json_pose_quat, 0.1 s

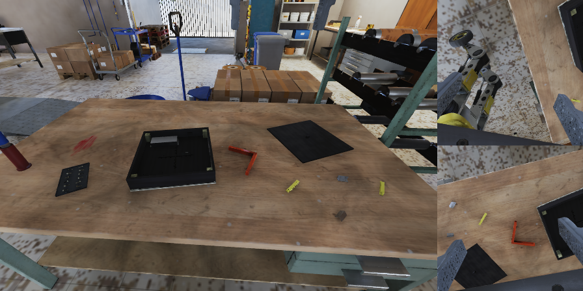R 453 -59 1280, 0 0 -100, 0 100 0, 110. L 306 415 1137, 8 -31 -95, 82 -52 23, 110. Base. Head 4 37. Camera 127 6 1295, 80 5 -60, 6 -100 0
{"right": {"position": [0.453, -0.059, 1.280], "rotation": [0.001, 0.000, 1.000, 0.000], "gripper": 0.110}, "left": {"position": [0.306, 0.415, 1.137], "rotation": [0.157, 0.870, 0.466, -0.040], "gripper": 0.110}, "base": [0.000, 0.000, 0.000], "head": [0.062, 0.646]}

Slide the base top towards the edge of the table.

{"left": {"position": [0.323, 0.395, 1.100], "rotation": [0.160, 0.853, 0.492, -0.071]}}
